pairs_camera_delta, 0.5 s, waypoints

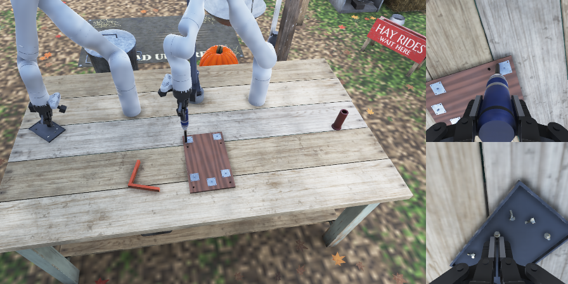R -779 -92 1387, -17 63 76, 9 78 -62, 2. L -121 -123 1218, -2 64 77, 14 -76 63, 34. Camera 1844, 3 -63 -78

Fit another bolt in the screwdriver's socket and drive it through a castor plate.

R: position x=+42 y=+7 z=-60 rotation rx=+1.2 ry=+0.4 rz=-1.7 grip=-2 | L: position x=+0 y=+0 z=+0 rotation rx=+0.1 ry=+0.0 rz=+0.0 grip=-34
